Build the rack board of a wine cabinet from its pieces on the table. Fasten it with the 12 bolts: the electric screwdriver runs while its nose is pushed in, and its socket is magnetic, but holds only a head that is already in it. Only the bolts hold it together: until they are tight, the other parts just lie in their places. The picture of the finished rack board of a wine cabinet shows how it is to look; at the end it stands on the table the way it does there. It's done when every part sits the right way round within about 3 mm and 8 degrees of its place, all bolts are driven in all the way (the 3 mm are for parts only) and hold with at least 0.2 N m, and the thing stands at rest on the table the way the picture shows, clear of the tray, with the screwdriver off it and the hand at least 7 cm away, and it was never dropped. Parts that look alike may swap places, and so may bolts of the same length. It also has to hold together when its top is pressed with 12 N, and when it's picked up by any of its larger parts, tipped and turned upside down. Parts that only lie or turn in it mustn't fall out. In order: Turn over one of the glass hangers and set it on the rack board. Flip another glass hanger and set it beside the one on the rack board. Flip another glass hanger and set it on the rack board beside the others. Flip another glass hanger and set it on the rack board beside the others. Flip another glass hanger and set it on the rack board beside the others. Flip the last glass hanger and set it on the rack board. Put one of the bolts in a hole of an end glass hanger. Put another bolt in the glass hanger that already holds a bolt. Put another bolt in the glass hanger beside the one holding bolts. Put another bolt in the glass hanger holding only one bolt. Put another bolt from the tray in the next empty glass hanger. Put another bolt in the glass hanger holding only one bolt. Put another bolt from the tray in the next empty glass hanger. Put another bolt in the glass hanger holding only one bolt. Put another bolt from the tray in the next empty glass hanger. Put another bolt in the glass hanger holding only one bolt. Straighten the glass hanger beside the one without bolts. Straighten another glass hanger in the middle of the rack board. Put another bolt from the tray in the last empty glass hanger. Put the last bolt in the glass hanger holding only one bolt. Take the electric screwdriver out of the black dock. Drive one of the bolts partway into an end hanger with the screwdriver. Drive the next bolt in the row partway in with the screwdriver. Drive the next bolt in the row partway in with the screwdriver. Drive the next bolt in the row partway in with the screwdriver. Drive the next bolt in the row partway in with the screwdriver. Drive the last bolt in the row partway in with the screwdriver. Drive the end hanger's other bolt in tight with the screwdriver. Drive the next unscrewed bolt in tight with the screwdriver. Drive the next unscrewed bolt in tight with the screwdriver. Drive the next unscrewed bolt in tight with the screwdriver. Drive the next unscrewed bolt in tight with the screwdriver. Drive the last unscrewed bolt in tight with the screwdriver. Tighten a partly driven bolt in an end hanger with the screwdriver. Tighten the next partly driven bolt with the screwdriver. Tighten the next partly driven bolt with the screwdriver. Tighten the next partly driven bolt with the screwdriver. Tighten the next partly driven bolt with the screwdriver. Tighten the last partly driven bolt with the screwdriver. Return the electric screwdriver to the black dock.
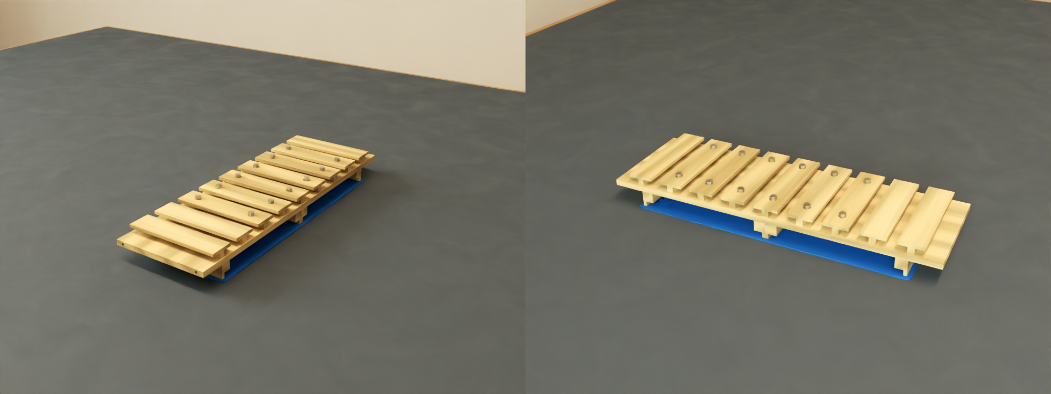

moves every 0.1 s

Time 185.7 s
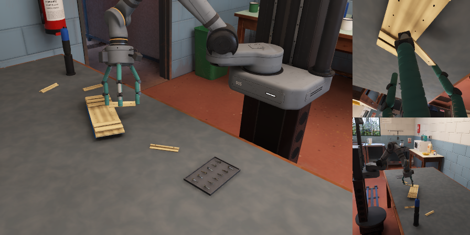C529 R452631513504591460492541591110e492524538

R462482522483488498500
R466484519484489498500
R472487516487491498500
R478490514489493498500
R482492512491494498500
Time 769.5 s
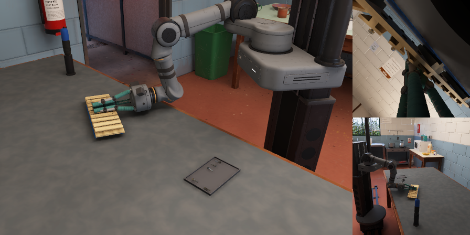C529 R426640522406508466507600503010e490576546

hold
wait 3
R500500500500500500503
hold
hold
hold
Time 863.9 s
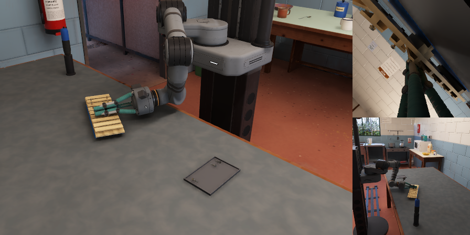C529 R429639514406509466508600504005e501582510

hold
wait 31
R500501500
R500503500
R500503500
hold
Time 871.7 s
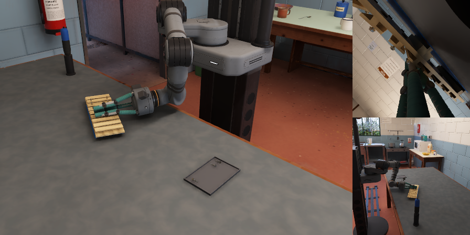C529 R429640514406509466508600504012e501583510

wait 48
R500499499
R500496499
R502493497500501499500
R507492494500502497503
R514492488502504494500
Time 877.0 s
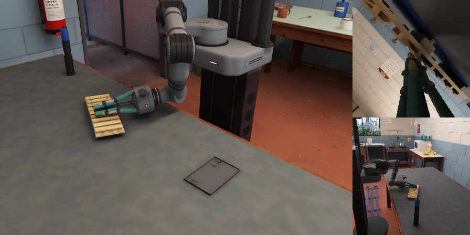C529 R430638513406510467510599504013e504579509

R520492481503507490500
R527493474502510487496
R533496469502512484500e523438493
R536498467502513482500
R534499467501513481500
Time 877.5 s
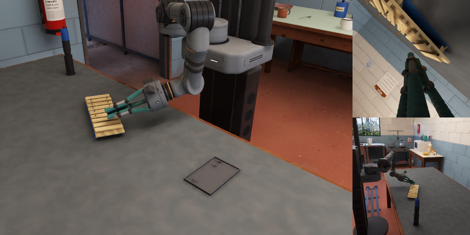C529 R445634500407534485534594504011e516551504

R533500465500512480500
R535498464500512481500e497461496
R536498465499511481500
R536499466497511481500
R535500465496511481500
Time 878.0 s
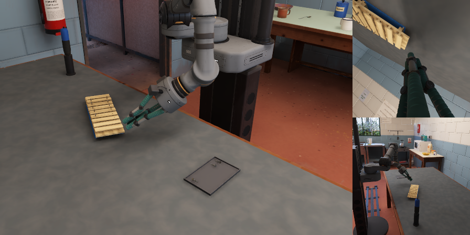C529 R462634483421562501561579493011e515531500

R535500464496511482500
R534499465495511482500e497492493
R534499465494511482500
R533498467494511483500
R533498466493511483500
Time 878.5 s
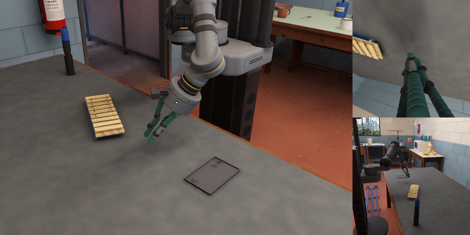C529 R482633463450586509581550470011e514526496

R534500467492511484500
R535500468491511484500
R535500469490510484500
R534499468489510484500
R532499470490510486500
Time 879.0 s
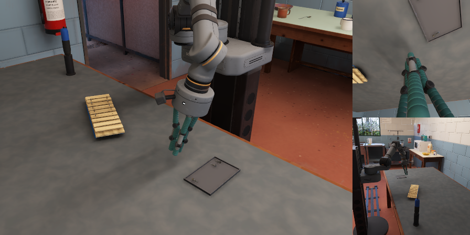C529 R501633445478598501583519448011e513527493

R529500473491509488500
R522501480492506491500
R514502488494504494500
R507501494497503496500
R502501498
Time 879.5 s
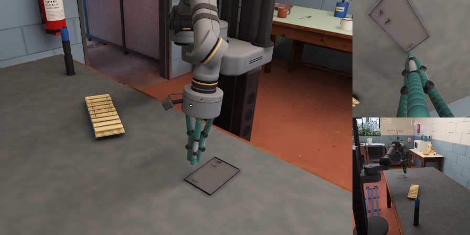C529 R512632435492599490579500438011e513528492

hold
hold
hold
hold
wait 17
R500502500
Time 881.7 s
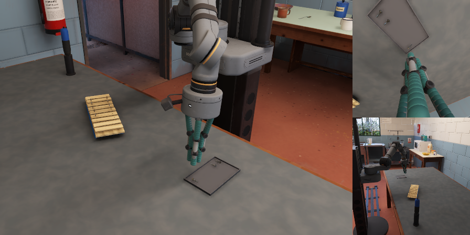C529 R512633435492599490579500438011e513528492

R500508499500499500500
R500516499
R501522499500498500500
R501523499500498500500
R501521500500498500500e499515497
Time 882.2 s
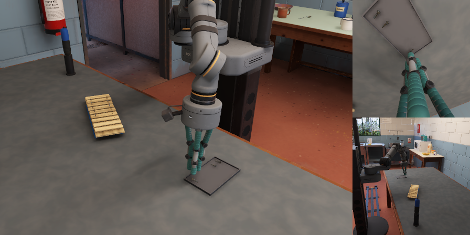C529 R512641435492599491580500440011e513533489

R501516500
R500509501499499500500
hold
hold
hold
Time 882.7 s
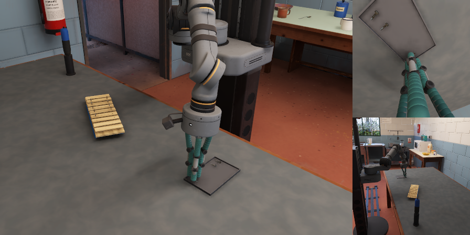C529 R512646435493599490581500441011e513536489

hold
hold
hold
hold
hold
hold
hold
hold
hold
hold
hold
hold
hold
R499500501
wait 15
R500501500
R500502500
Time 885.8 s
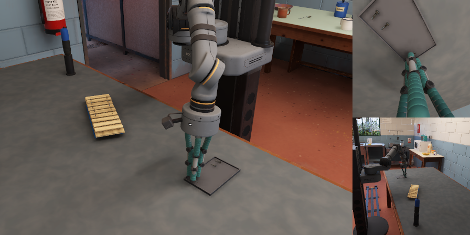C529 R512646435493599490581500442011e513536489

R500504501
R501504501
R502504500501500499500
R502502499
R501502499500500500500
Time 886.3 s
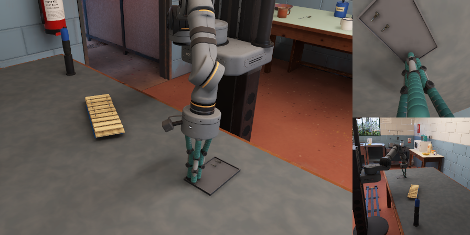C529 R512648435493599491581500442011e513537488

R502501499
R501501500
R501502499
R500502500
hold
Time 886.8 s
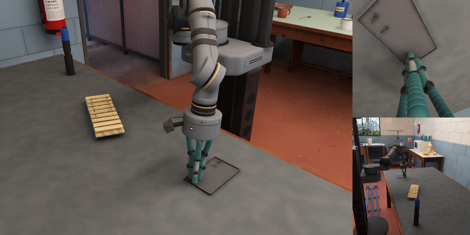C529 R513648435493599490581500441011e513538488

R500501500
hold
hold
hold
R500501500500500500497
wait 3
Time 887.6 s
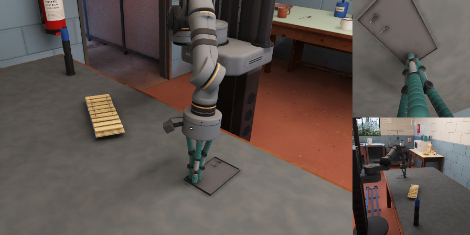C529 R513648435493599490581500441006e513538488

hold
hold
hold
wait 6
R501500500
R501500502
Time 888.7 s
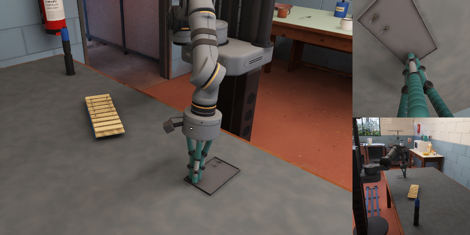C529 R513648435493599490581500441006e513538488

R502500503
R502500504
R502500504
R501500503
R501500502
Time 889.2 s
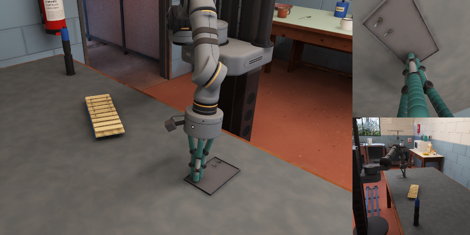C529 R514648437493599490581500441006e514537489

hold
R501500500500500500504
R500500500
hold
hold
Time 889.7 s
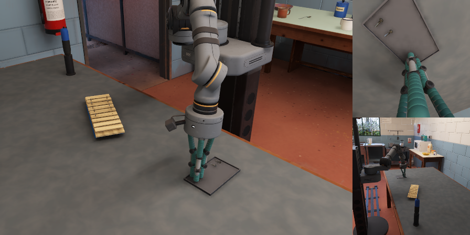C529 R514648437493599490581500441010e514537489

R500501500502500500500
R500501499505501501500
R500501498507501502500
R500501498508500502500
R500501498508500502500
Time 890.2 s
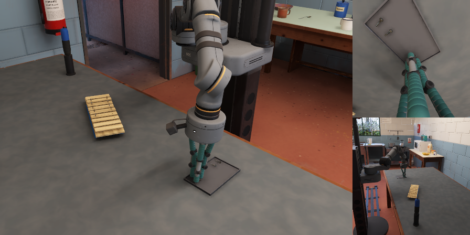C529 R514648436491600501581508441010e516540484

R500501498507501502500
R500501499506501502500
hold
hold
R500501500
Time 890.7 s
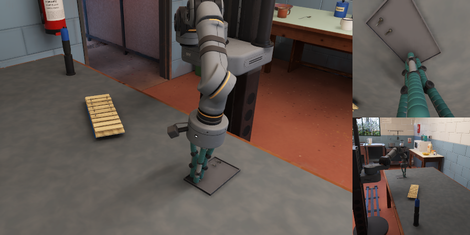C529 R514648436489599508580513441010e518544480

hold
hold
R500501500500500500490
hold
hold
hold
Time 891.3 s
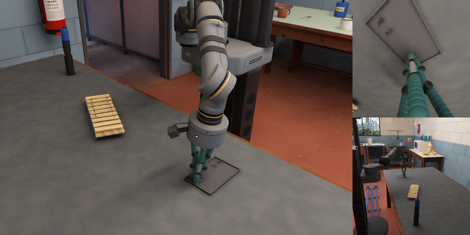C529 R514649436489599508580513441006e518544480

hold
hold
hold
hold
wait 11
R500499500
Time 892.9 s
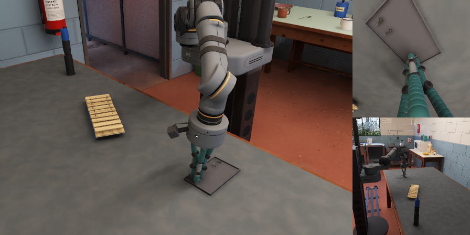C529 R514649436489599508580513441005e518544480

R500496500
R499493501
R498490503501499501500
R495488507502498503500
R491487512503496505500
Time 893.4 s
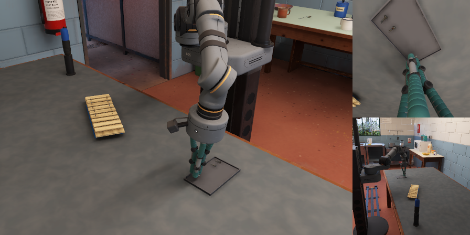C529 R513644437487599509580515443005e518541481

R484488520505493508500
R477491527507491511500
R472494531508489514500
R471495534509488515500
R470495537508488516500
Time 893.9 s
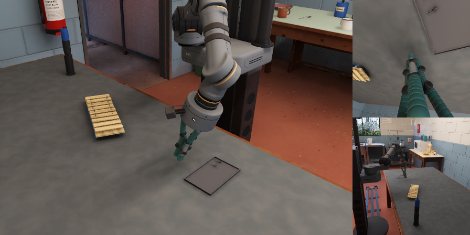C529 R503640450469594515584535458005e520534486

R469496539507488517500
R468496539506488517500
R469496537506488517500
R470496536505488518500
R470496536504488518500e509507513
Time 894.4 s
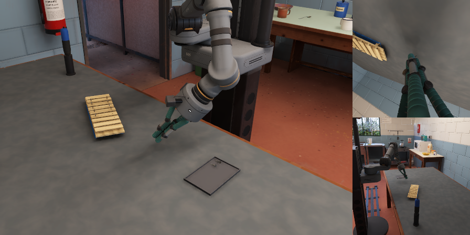C529 R484637472436576513574565483005e524531492

R470496536503488518500
R469495537502488517500
R470496537502488517500
R470497536501489517500
R469498536500489518500
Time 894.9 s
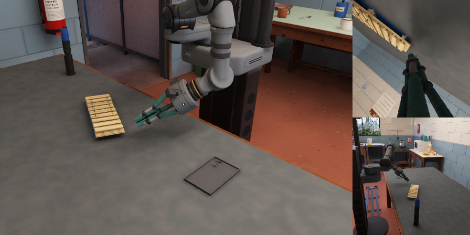C529 R468635491414551498551586500005e529539499

R468497537499488518500e513538513
R469495538498488517500
R469494538497489517500
R471497536497489516500e510558517
R474502533497490514500
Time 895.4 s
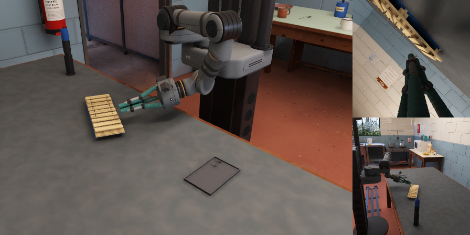C529 R452634511406522475521598504005e536565507

R478505527497493511500
R484509518498495508500e495547513
R490513511499497505500
R495512505
R498509501
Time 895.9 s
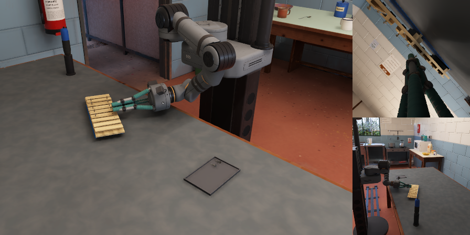C529 R444638520406507466507600502005e535588514

R499504500
R500502500
hold
hold
hold
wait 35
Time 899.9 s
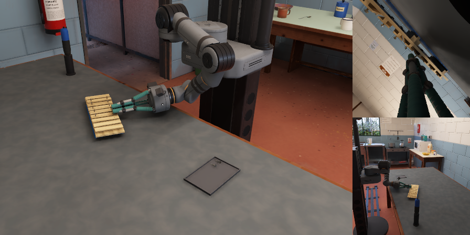C529 R444640520406508466508600502005e534588513

R499500500499500501500
hold
R500501500499500501500
hold
R500500500
